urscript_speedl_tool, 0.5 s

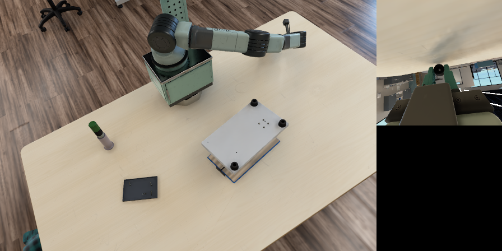R 330 1056 1217, -32 60 74, -92 -1 -39, 25. Camera 1084, -11 83 55, 99 13 0

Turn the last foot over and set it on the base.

speedl(in_tool([-0.066, 0.045, -0.161, 0.00, 0.19, 0.18]), a=5)
rq_move(255)
